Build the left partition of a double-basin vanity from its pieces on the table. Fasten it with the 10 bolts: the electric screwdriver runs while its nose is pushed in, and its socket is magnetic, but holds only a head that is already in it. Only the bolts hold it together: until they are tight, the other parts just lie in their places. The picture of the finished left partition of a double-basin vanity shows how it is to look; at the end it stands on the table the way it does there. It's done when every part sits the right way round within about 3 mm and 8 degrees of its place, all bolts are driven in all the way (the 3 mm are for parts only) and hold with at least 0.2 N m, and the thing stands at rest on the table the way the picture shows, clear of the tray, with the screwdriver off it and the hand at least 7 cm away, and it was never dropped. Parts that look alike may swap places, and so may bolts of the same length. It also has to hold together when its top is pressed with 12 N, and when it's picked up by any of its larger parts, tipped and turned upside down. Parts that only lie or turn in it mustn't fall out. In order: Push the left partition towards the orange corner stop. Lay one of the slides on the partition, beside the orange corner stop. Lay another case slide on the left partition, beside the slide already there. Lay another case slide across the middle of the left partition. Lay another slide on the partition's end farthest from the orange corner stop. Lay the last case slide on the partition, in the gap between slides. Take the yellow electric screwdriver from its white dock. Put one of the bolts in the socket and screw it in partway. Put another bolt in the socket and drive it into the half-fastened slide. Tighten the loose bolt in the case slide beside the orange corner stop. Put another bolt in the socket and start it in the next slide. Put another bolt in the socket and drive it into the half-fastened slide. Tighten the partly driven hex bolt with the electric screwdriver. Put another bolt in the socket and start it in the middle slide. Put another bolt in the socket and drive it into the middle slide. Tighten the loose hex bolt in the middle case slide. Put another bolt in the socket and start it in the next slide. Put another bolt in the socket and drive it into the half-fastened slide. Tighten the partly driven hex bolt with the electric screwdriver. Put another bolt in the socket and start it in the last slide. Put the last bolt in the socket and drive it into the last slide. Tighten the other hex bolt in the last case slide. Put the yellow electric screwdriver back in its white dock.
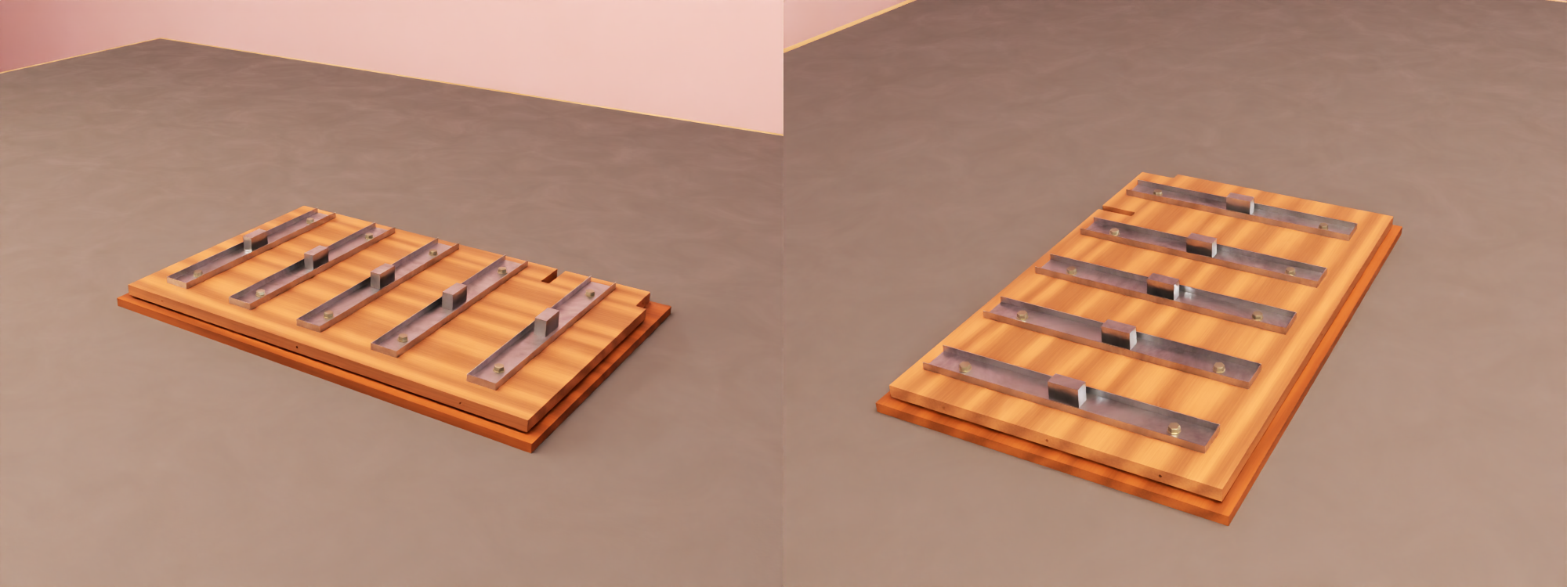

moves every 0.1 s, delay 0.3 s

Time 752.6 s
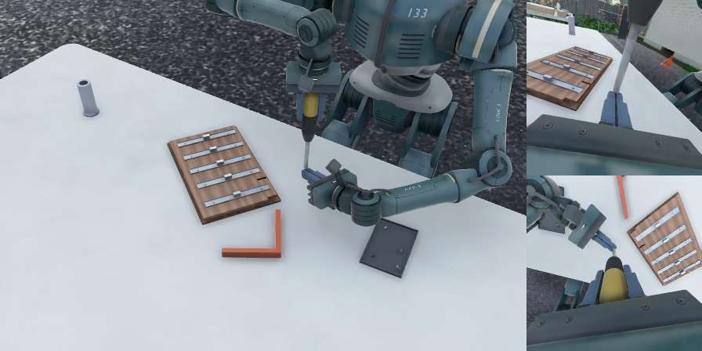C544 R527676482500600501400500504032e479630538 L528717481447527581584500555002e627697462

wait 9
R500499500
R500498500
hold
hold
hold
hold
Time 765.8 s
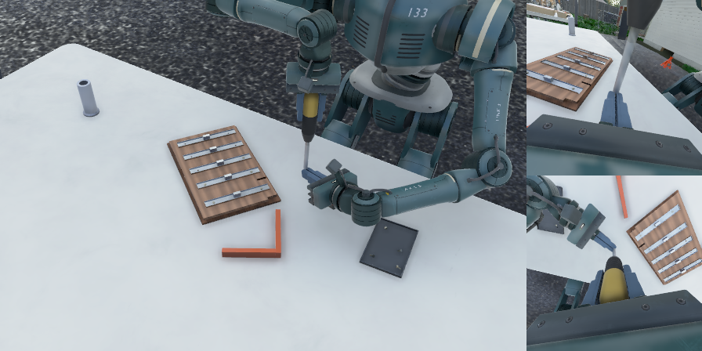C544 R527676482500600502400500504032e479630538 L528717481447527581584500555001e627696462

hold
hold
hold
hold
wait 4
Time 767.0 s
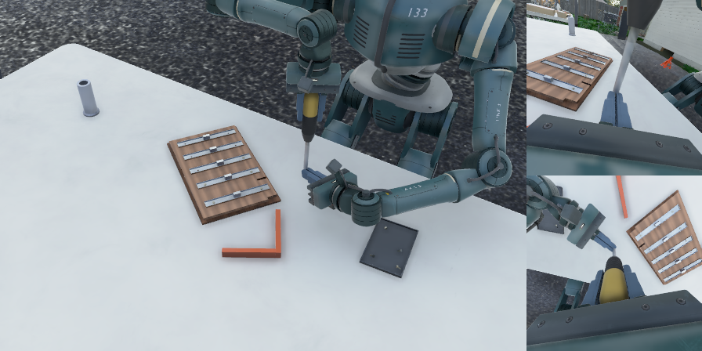C544 R527676482500600502400500504032e479630538 L528717481447527581584500555001e627696462

hold
hold
hold
hold
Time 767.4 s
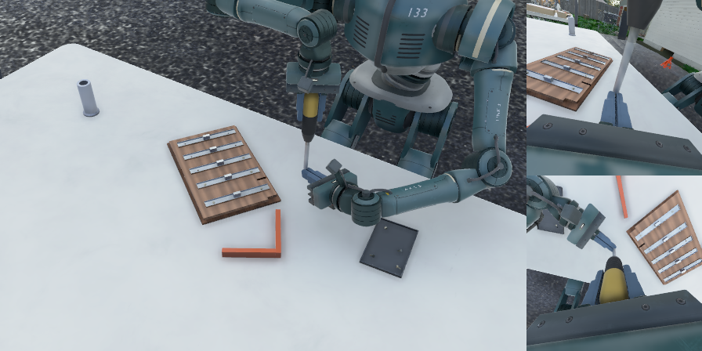C544 R527676482500600502400500504032e479630538 L528717481447527581584500555001e627696462

hold
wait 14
L500501500500500500515
L500501500500500500511
hold
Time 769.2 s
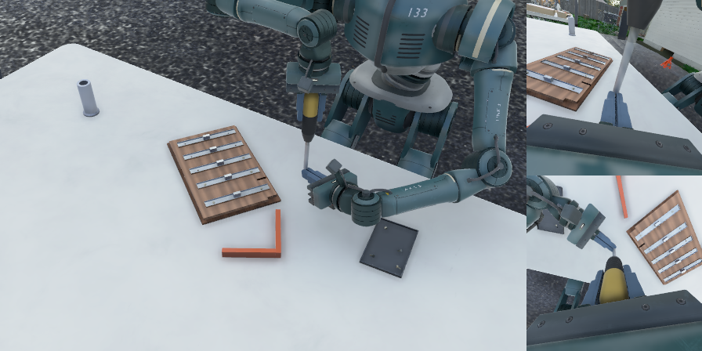C544 R527676482500600502400500504032e479630538 L528717481447527581584500555001e627696462

hold
L501499500
R499497501 L503498497
R496495501 L506497492500499498500
R488495503e495496509 L510497486501498493500
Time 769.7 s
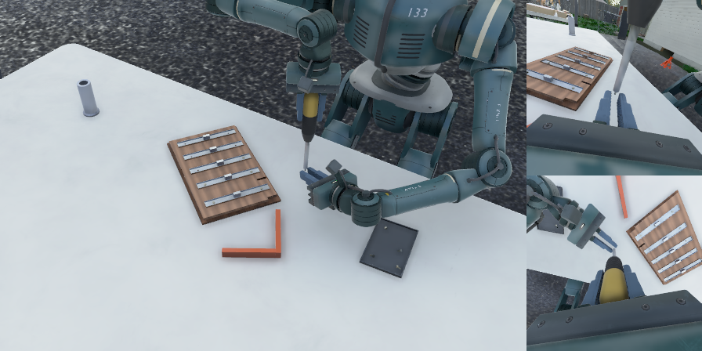C544 R527676482500600502400500505032e479630538 L528717481447527581584500555012e627696462

R481497505 L514497482503496486500
R474500507 L516497482506492477500
R470501507 L516497483507489469497
R467501507 L515500485508487465506
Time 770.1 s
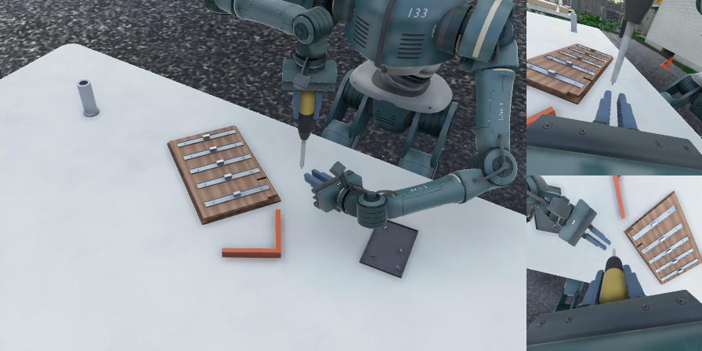C544 R524675483500600501400500504032e478629539 L531716477447529580582494556012e629695461

R467501507 L514501485508485465500
R467502507 L514502486508483466500
R467503507 L514501486507481466500
R467502507 L514501486507480466500
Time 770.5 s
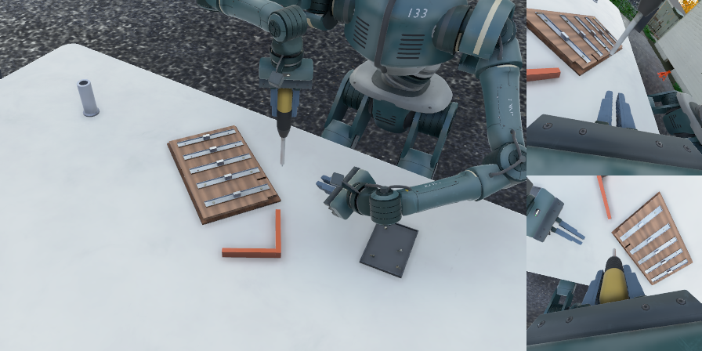C544 R512676485500600501400500504032e473631547 L538716470450543575561455566008e634688455

R467502507 L515501486506479467500
R467502508 L515501487506477468500
R467503509 L514501487505476469500
R468503509 L514502487505475470500
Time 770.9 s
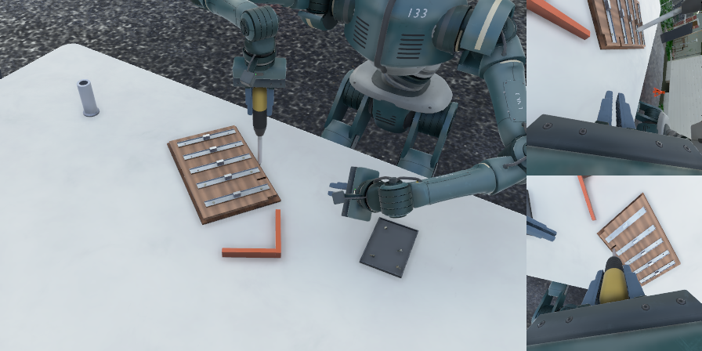C544 R498677488500600501400500504032e469633555 L544716464455559568512429570008e638680451

R469503508 L514503486504474471500
R469502508 L515503486503472472500
R468501508e496500514 L514502486503471473500
R468502508 L514502486502470474500
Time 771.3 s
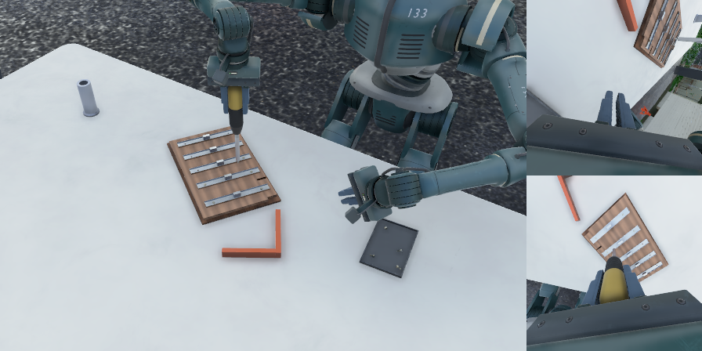C544 R484679492501600501400500504032e466636562 L550717459462572558458431558008e642672448

R468502507 L514502486502469475500
R468504507 L515503486501468476500
R471505506 L515502485500468478500
R478510505 L515502486499467479500
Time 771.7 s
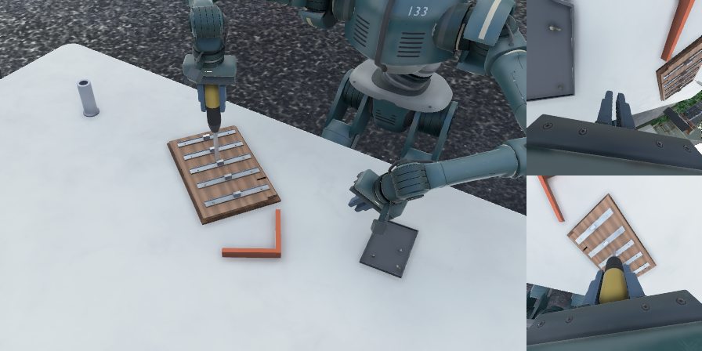C544 R471680495501600501400500504032e464636567 L556717453469583546416453529008e644665447

R486512503 L515503486498466480500
R494511501 L515503486497465481500
R499507500 L516503486497464483500e504486499
L516503486496464484500
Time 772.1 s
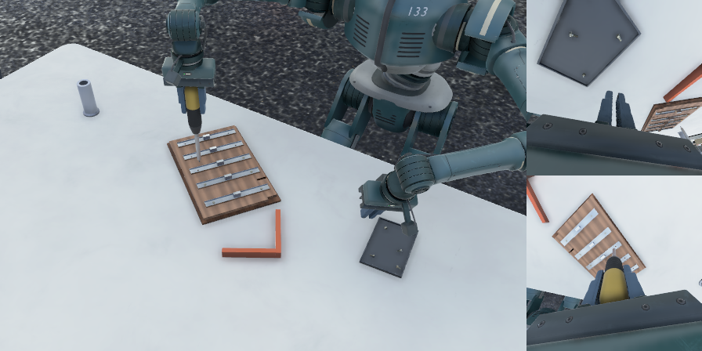C544 R460684497501600501400500504032e463639571 L562718448478591534403482484008e646660446

L515503485495464485500
L514503486494463487500
L514503486494463488500
L515505486493463490500
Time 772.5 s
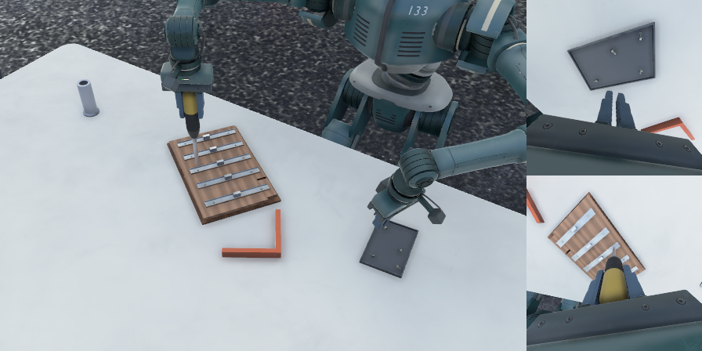C544 R459686497500600501400500504032e463640571 L568719442487597520422502438008e648654446

L515509486492465491500
L512515489493473494500
L507518493496483496500
L504517497498492498500
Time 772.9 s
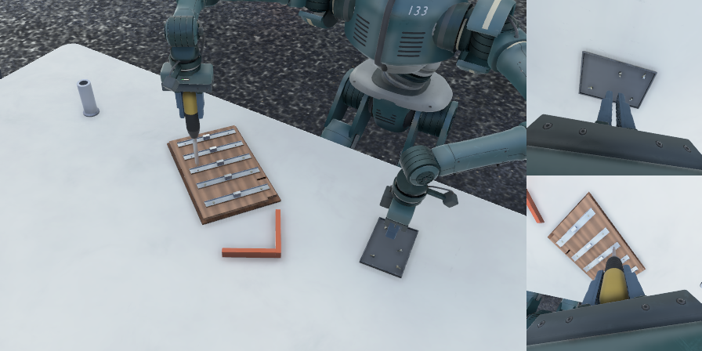C544 R459686497500600501400500504032e463640571 L574721436496600506464504407008e649652446

L501511499
L500505500
L500502500500500500500
hold
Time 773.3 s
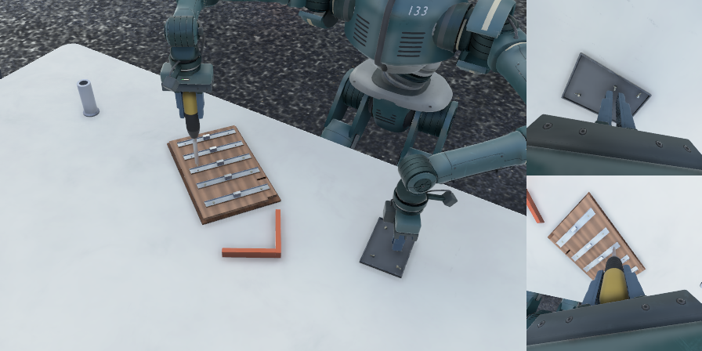C544 R459686497500600501400500504032e463640571 L576728433500600500486500401008e648654446

L500500500
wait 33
R500501500
R501503499
R501505499
R501505499
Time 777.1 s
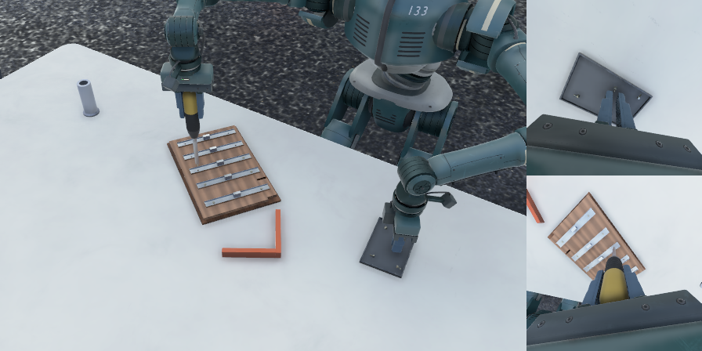C544 R459686497500600501400500504032e463640571 L576729433500600500486500401008e648654446

R500505500
R500505500
R500504500
R501503500
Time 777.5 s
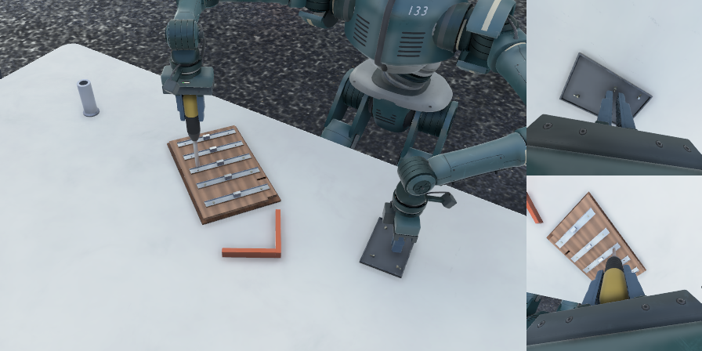C544 R459688497500600501400500504032e463640571 L576729433500600500486500401008e648654446

R501502500
R500502500
hold
R500501500
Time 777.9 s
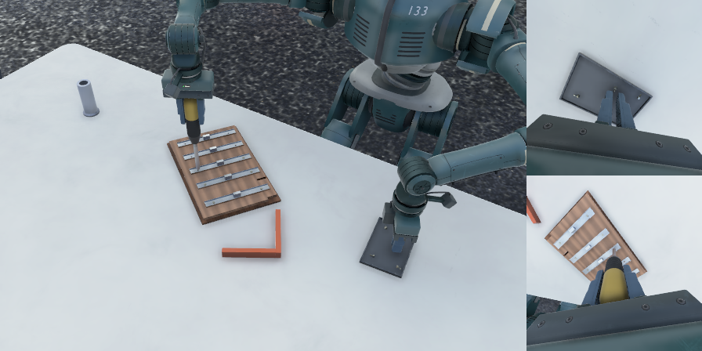C544 R460691497500600501400500504032e463641571 L576729433500600500486500401008e648654446

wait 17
R500500500
R500499499
R499499499
hold
R499500499
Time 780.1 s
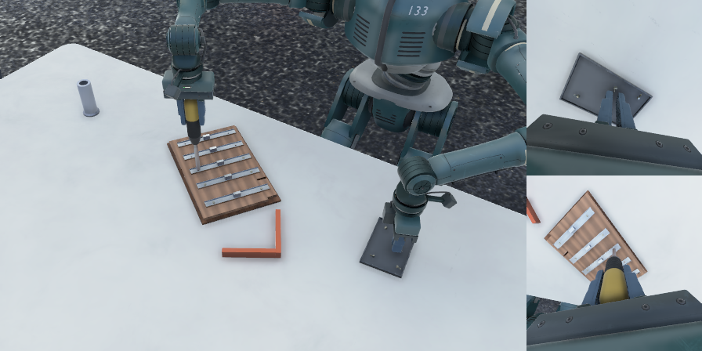C544 R460691497500600501400500504032e463642571 L576729433500600500486500401008e648654446

R500501500
hold
hold
hold
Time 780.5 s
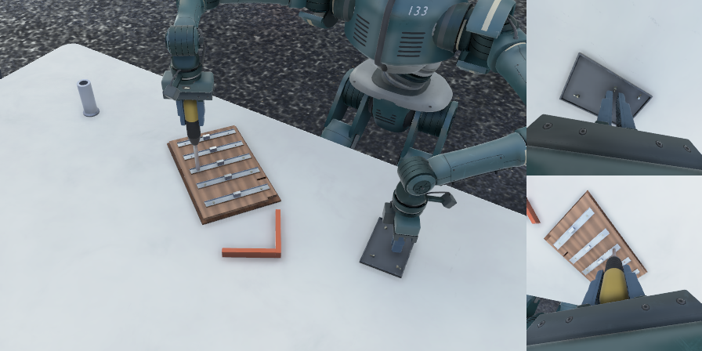C544 R459691497501600501400501505032e463642571 L576729433500600500486500401008e648654446

hold
hold
hold
hold
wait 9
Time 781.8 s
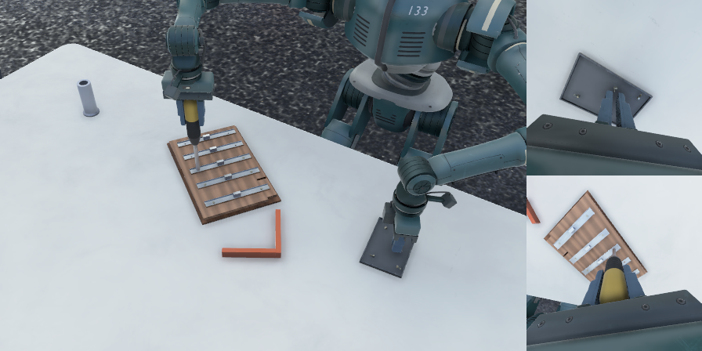C544 R459691497500600501400500504032e463642571 L576729433500600500486500401008e648654446

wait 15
R500502499 L500501500500502500500
R500503499 L500502501500507500500
R500504499 L500503501500507500500
R500505500 L499504501500504500500
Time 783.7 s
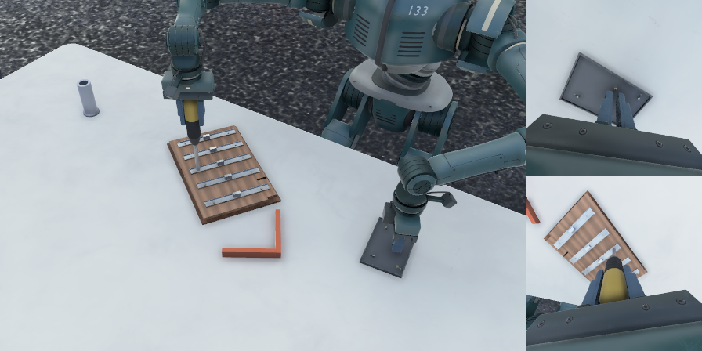C544 R459691497500600501400500505032e463642571 L576729433500600500486500401008e648654446

R500505500 L499504501
R500505500 L499505500
R500505500 L500505499
R500505500 L500505499
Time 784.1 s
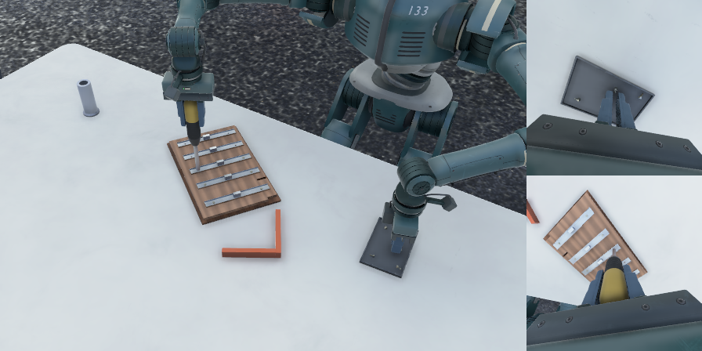C544 R459692497500600501400500504032e463642570 L576730433500600500478500402008e648655446

R500505500 L499503500
R500505500 L499502501
R499506500 L499502500
hold
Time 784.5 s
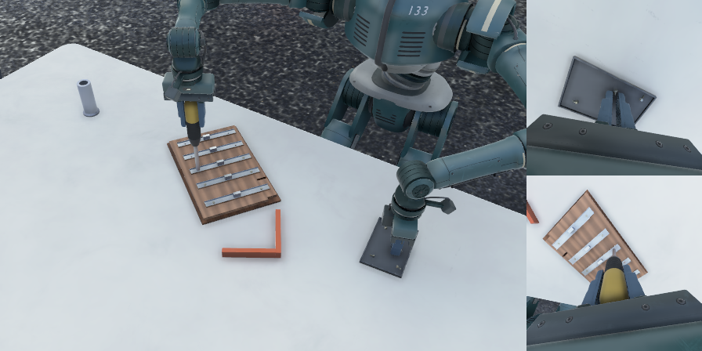C544 R460692497500600501400500504032e463642571 L576732433500600500478500402008e648656446

R499506500
L500501500500500500491
hold
hold
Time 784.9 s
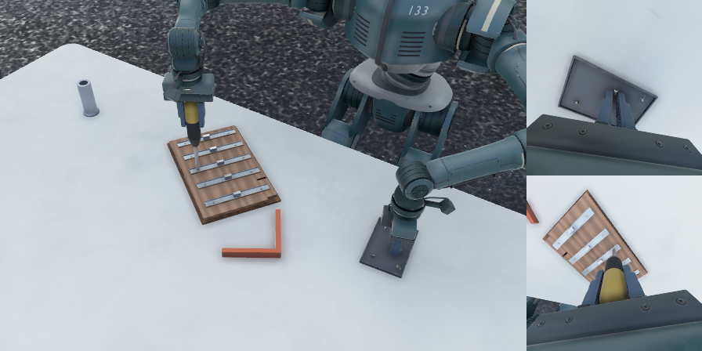C544 R459692497500600501400500504032e463642571 L576732433500600500478500402009e647656446

hold
hold
hold
hold
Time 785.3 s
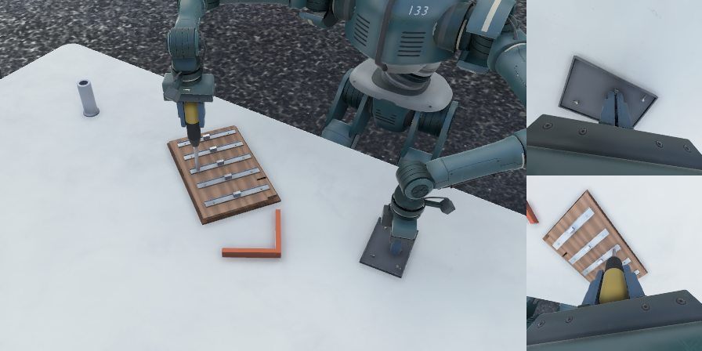C544 R459693497500600501400500504032e463642571 L576732434500600500478500402002e648656446

hold
hold
hold
hold
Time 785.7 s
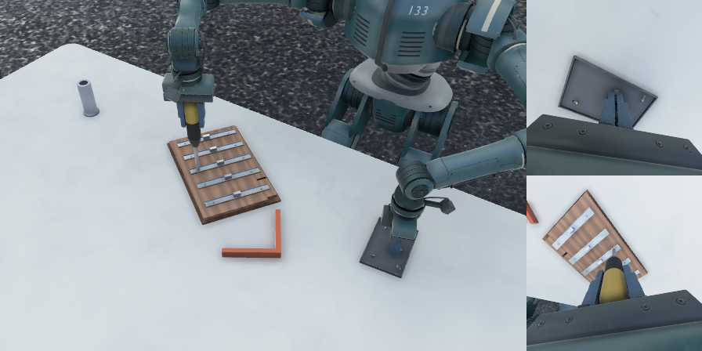C544 R459693497500600501400500504032e463642571 L576732434500600500478500402002e648656446

hold
hold
hold
hold
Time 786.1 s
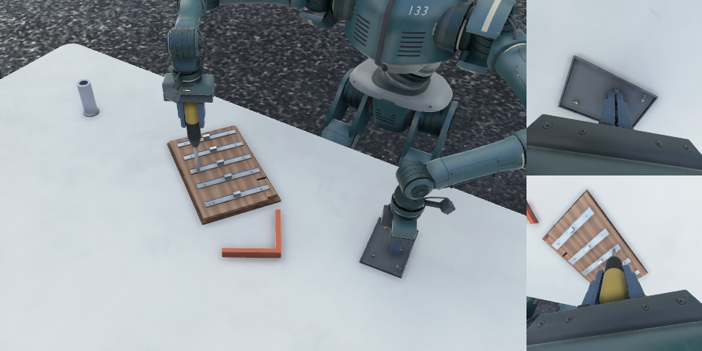C544 R459693497500600501400500504032e463642571 L576732434500600500478500402002e648656446

hold
hold
hold
hold
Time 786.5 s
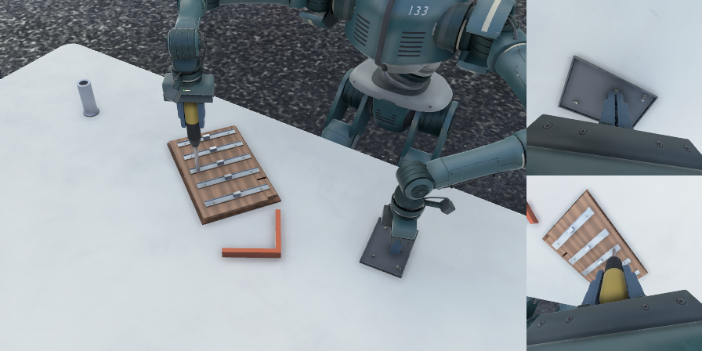C544 R459693497500600501400500504032e463642571 L576732434500600500478500402002e648656446

hold
hold
hold
hold
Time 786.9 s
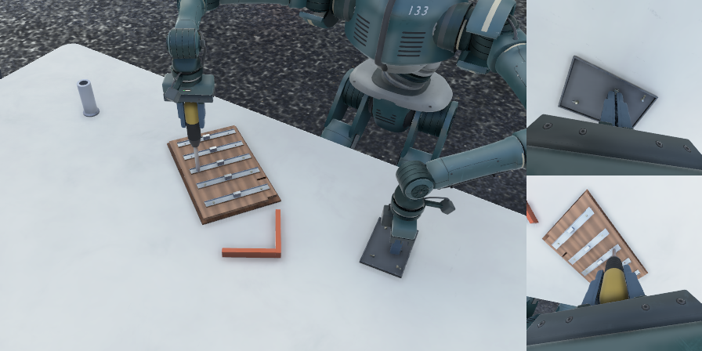C544 R459693497500600501400500504033e463642571 L576732434500600500478500402002e648656446

hold
hold
hold
hold
